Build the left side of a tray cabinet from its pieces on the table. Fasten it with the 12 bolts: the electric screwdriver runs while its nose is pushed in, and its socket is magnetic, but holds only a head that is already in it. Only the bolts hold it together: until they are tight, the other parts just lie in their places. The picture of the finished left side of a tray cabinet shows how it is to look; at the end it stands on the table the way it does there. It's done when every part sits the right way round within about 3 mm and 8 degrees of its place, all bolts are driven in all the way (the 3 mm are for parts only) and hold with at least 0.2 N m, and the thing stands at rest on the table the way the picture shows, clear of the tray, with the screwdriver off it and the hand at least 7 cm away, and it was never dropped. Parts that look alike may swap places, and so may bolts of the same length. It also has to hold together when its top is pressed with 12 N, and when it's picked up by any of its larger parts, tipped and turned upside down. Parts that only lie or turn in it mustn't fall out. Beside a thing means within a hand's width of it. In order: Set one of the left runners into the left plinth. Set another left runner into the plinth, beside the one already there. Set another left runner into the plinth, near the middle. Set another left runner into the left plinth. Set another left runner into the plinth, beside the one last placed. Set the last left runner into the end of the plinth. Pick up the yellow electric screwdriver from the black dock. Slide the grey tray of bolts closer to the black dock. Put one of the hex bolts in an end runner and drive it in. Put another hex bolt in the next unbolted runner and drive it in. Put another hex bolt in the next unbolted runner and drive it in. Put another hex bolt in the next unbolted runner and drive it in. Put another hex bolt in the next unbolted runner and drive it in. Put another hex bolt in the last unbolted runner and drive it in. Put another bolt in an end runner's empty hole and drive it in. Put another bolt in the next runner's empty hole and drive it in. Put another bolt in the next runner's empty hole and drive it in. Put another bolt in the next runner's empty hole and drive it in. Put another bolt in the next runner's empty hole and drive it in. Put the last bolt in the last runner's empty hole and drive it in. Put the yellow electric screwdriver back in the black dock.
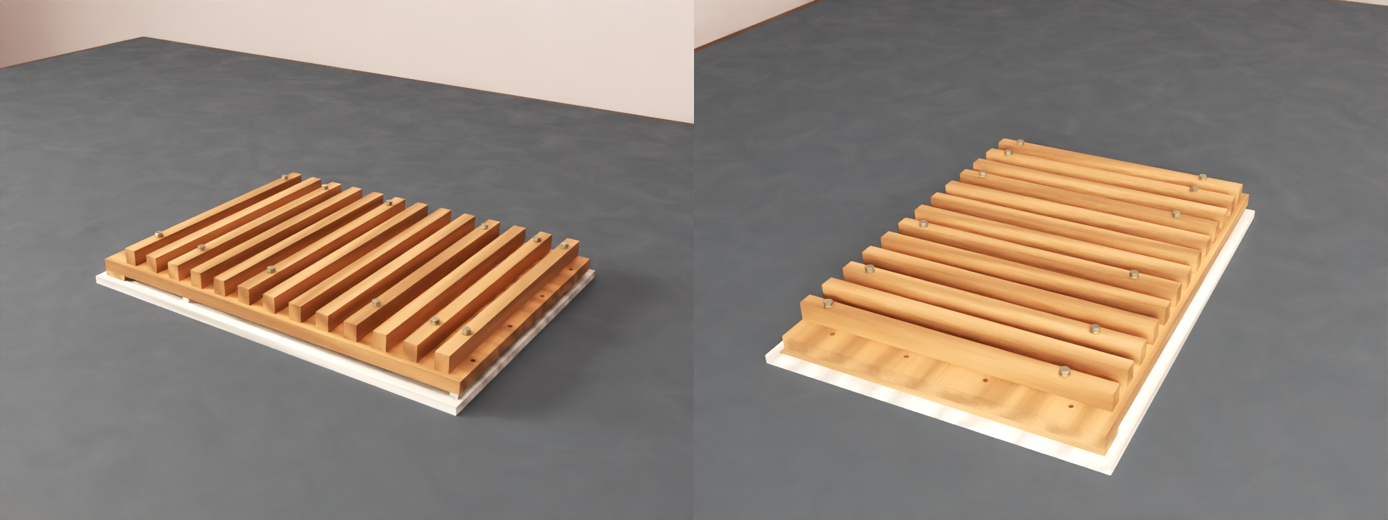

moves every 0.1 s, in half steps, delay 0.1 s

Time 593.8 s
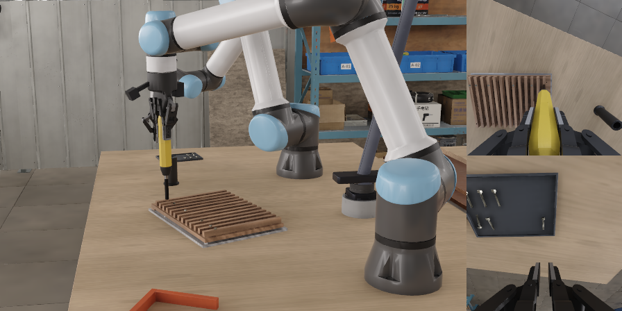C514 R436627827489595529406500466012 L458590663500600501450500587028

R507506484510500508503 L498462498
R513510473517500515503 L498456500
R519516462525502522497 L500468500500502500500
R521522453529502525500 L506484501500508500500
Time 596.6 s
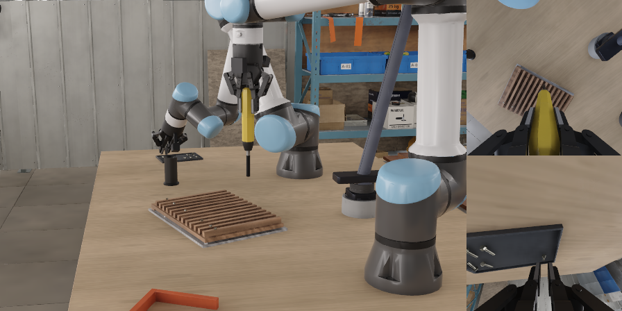C514 R442634813468578554407486465010 L514573660501600501581500442028

L536492497502550500500
L526494499500536500500
L516496499500522500500
hold
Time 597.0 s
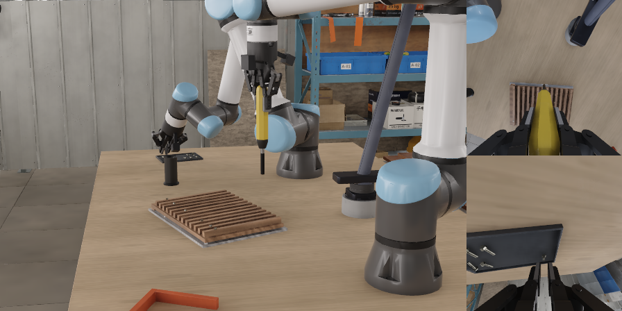C514 R442634813468578554407486465010 L522571659502600501553500415028

L502496500500502500500
hold
hold
hold
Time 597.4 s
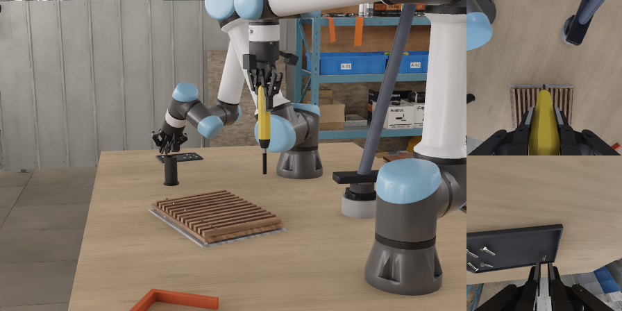C514 R442634813468578554407486465010 L523571659502600501549500413028

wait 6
R500502500
R500504500
R500506500
R500508500
R500510500
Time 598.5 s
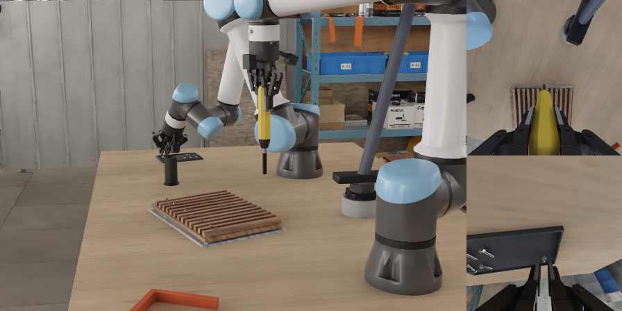C514 R442635813468578554407486465010 L523571659502600501549500413028

R500508500500498500500
R500506502500492500500
R503502504500484500500
R503502504500482498500
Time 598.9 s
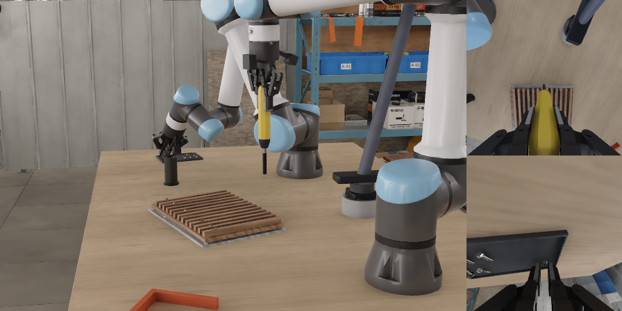C514 R442637813466578553409487462010 L523571659502600501549500413028

R500502502505486493500
R500500500508490486500
R498500498507494484500
R498500500506498487500
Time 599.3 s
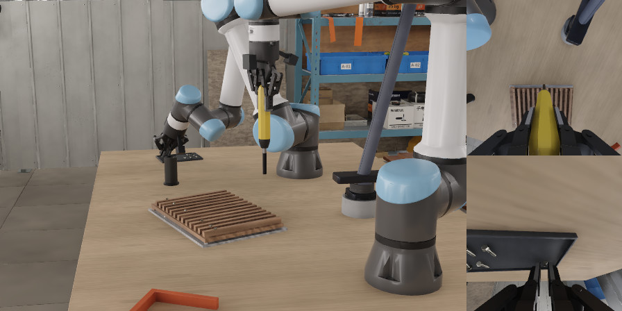C514 R442637813467578552412495453010 L523571659502600501549500413028

hold
hold
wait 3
R500502500
R500504500
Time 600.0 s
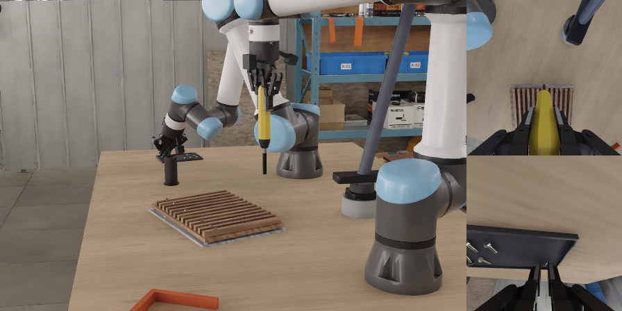C514 R442637813470579554412499452010 L523571659502600501549500413028

R500506500
R500508500
R500510500
hold
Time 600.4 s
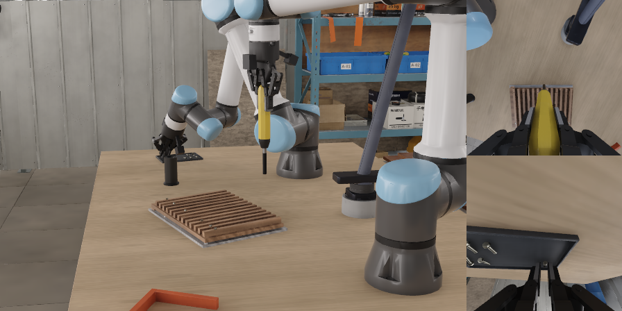C514 R442637813470579554412499452010 L523571659502600501549500413028

R500508500
R500506500
R500506500500500500500
hold
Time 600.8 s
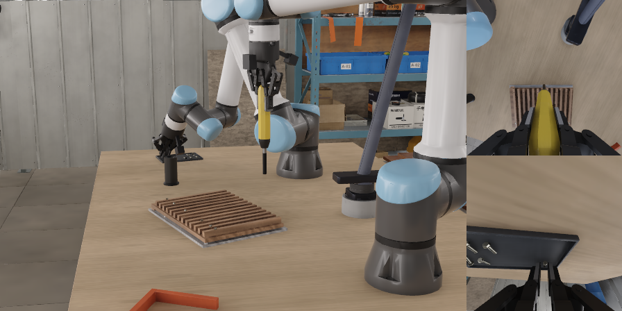C514 R442637813470578554412499452010 L523571659502600501549500413028

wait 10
R500502500
R500498500
R500498498
R502496498
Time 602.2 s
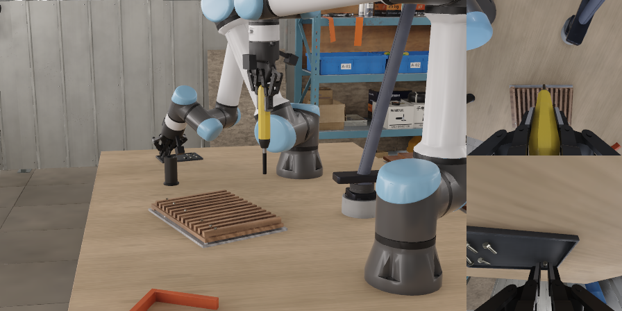C514 R442637813470578554412499452010 L523571659502600501549500413028

hold
hold
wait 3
R500502500
R500506500
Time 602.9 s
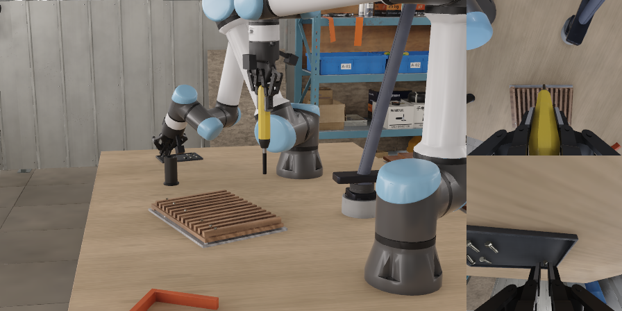C514 R442637813470578554412499452010 L523571659502600501549500413028

R500506500
R500506500
R500508500
hold
